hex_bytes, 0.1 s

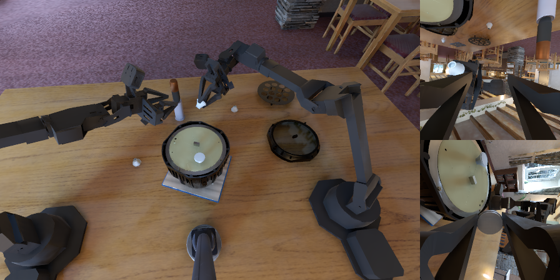R -25 415 449, -57 42 -71, -28 -91 -31, 31. L -123 406 448, 68 35 65, -70 4 71, 46. Head -6 54. Camera 659, 0 81 59, 100 0 0

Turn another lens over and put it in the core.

8467E589A98088779F8E98C18457427DD9497EC4DA800800
